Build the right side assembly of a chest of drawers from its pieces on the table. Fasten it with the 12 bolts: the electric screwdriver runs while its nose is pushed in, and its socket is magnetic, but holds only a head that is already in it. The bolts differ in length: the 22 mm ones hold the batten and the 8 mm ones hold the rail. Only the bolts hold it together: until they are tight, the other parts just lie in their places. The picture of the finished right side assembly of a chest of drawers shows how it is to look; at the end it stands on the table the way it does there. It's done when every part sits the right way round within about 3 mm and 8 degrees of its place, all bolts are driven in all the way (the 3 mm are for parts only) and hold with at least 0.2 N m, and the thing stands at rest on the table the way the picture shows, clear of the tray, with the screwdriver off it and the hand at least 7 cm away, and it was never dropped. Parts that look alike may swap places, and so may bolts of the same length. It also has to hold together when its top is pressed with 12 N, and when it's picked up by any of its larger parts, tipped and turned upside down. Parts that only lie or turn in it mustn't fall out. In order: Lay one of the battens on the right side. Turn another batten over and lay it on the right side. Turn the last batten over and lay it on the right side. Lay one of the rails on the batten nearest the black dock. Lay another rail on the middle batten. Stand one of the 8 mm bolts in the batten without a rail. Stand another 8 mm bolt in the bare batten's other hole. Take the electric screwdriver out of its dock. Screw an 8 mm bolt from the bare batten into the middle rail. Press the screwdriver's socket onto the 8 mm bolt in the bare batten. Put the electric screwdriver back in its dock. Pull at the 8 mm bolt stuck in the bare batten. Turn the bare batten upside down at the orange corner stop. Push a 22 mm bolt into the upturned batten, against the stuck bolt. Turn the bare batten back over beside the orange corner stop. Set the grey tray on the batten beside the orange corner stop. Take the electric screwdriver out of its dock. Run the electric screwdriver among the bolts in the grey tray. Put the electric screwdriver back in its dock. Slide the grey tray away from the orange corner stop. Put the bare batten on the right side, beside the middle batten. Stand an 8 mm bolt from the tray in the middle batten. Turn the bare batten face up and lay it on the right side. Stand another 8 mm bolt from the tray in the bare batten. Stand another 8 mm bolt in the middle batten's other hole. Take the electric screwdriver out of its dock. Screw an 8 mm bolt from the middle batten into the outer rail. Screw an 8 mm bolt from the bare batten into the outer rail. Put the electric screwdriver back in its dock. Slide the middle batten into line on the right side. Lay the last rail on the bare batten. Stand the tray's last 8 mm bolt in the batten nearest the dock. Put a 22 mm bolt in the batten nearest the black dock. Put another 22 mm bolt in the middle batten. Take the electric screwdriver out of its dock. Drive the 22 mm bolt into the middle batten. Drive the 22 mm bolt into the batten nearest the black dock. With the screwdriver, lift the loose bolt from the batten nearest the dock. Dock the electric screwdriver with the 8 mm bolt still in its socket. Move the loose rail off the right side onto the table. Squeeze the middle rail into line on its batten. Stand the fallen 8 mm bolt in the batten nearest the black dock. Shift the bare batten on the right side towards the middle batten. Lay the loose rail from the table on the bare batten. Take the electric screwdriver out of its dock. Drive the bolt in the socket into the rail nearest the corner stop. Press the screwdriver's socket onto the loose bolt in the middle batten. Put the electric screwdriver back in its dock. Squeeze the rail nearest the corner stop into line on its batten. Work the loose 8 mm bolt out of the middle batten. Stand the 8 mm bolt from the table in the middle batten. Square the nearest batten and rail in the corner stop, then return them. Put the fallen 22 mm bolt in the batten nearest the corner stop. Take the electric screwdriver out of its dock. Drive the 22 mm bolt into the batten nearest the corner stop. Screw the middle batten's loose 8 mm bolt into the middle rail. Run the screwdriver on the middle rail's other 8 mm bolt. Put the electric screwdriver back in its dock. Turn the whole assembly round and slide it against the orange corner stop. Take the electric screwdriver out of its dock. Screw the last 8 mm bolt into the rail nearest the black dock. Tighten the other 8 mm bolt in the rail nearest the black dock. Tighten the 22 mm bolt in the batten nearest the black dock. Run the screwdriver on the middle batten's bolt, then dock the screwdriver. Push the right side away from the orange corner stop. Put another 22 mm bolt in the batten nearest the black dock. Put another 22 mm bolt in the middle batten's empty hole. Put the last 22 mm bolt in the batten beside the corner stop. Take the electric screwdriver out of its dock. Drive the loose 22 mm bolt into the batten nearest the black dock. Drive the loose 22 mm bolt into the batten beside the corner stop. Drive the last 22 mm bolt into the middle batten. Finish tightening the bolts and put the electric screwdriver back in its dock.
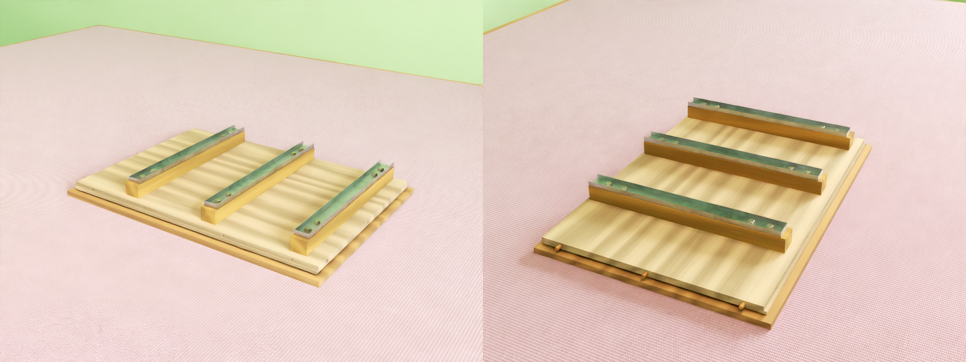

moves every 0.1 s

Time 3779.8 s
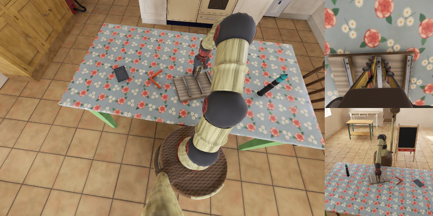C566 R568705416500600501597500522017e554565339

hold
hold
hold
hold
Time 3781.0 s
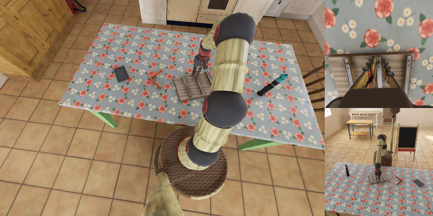C566 R568705416500600501597500522017e554565339

hold
hold
hold
hold
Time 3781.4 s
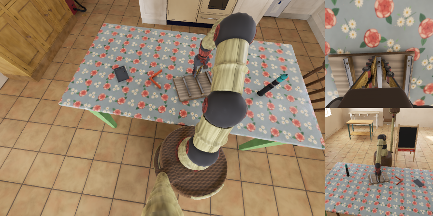C566 R568705416500600501597500522017e554565339

hold
hold
hold
hold
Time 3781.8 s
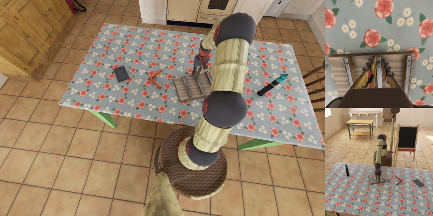C566 R568705416500600501597500522017e554565339

hold
hold
hold
hold
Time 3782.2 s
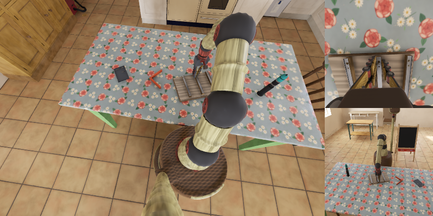C566 R568705416500600501597500522017e554565339

hold
hold
hold
hold
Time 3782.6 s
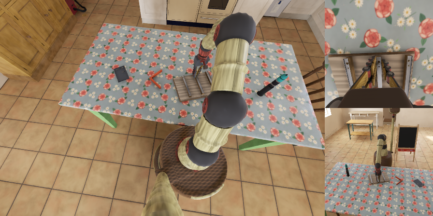C566 R568705416500600501597500522017e554565339

hold
hold
hold
hold
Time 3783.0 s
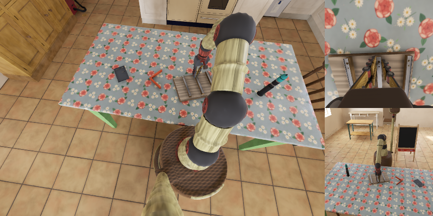C566 R568705416500600501597500522017e554565339

hold
hold
hold
hold
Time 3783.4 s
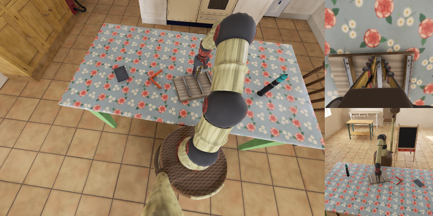C566 R568705416500600501597500522017e554565339

hold
hold
hold
hold
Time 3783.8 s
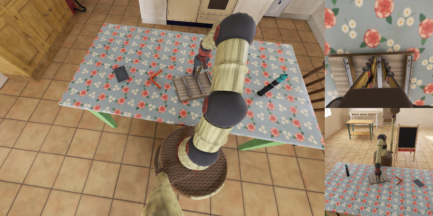C566 R568705416500600501597500522017e554565339

hold
hold
hold
hold
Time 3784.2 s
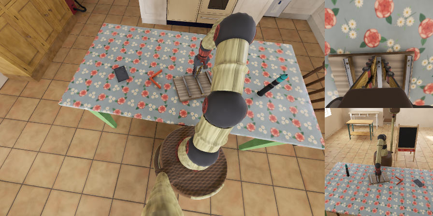C566 R568705416500600501597500522017e554565339

hold
hold
hold
hold
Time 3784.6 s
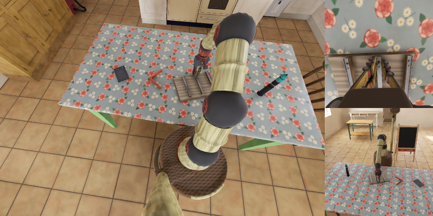C566 R568705416500600501597500522017e554565339

hold
hold
hold
hold
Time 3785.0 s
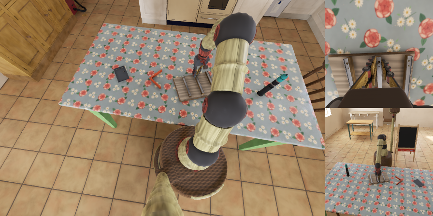C566 R568705416500600501597500522017e554565339

hold
hold
hold
hold
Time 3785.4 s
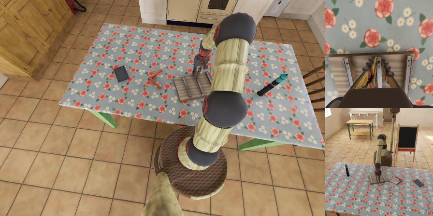C566 R568705416500600501597500522017e554565339

hold
hold
hold
hold
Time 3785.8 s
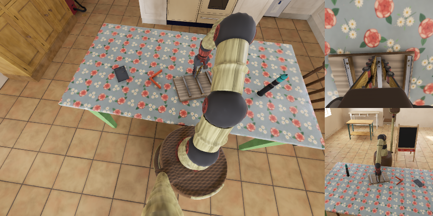C566 R568705416500600501597500522017e554565339

hold
hold
hold
hold
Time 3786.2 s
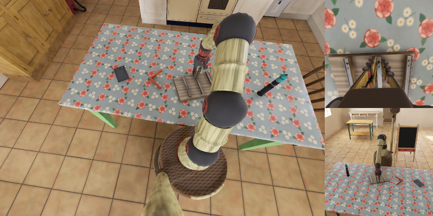C566 R568705416500600501597500522017e554565339

hold
hold
hold
hold
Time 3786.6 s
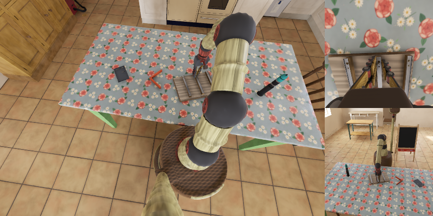C566 R568705416500600501597500522017e554565339

hold
hold
hold
hold
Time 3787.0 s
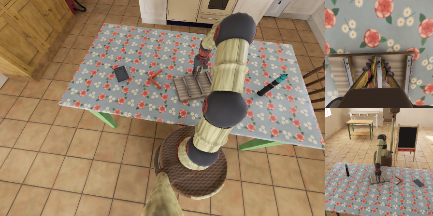C566 R568705416500600501597500522017e554565339

hold
hold
hold
hold
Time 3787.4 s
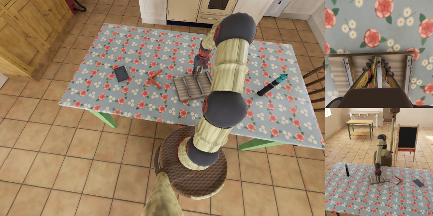C566 R568705416500600501597500522017e554565339

hold
hold
hold
hold
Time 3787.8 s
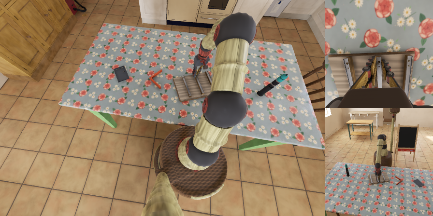C566 R568705416500600501597500522017e554565339

hold
R500498499500500500515
R500498499500500500511
hold
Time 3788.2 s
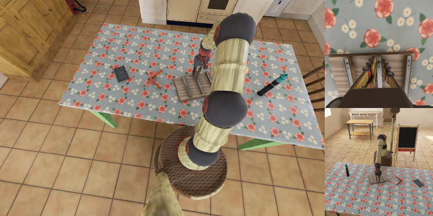C566 R568705416500600500597500522018e555565339

hold
hold
hold
hold
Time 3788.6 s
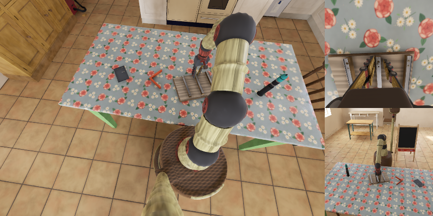C566 R568705416500600500597500522028e554565339

hold
hold
hold
hold
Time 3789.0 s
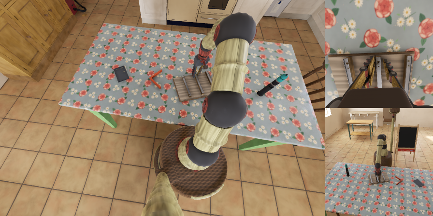C566 R568705416500600500597500522028e554565339

hold
hold
hold
hold
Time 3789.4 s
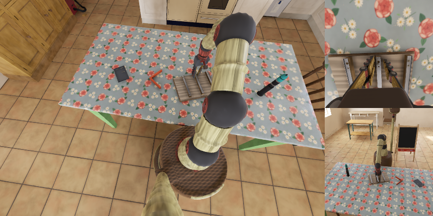C566 R568705416500600500597500522028e554565339

R499497499
R499495499
R499493499
R500491498
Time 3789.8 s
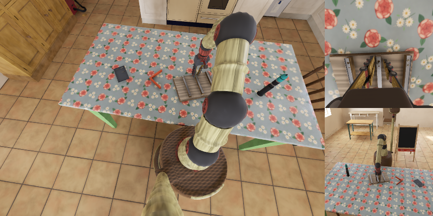C566 R567704416500600500597500522028e554564338

R501489496
R501489493
R502490488
R502492483
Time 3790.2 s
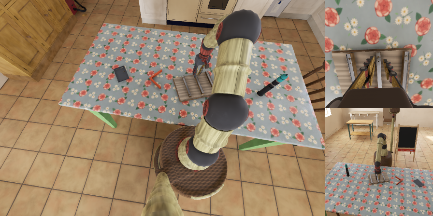C566 R568700412500600501597500522028e554561335

R503493479
R504496476
R504496475
R504497474
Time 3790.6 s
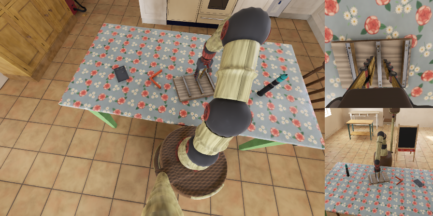C566 R570699403500600501597500522028e555557329

R503497478
R502498482
R501498487
R501498492
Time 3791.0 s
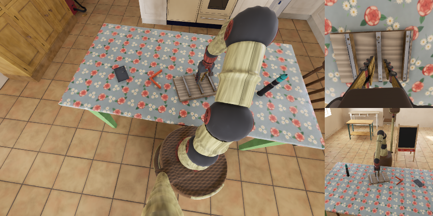C566 R571699396500600501597500522028e555554325

R500498496
hold
hold
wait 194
R500498499501501500505
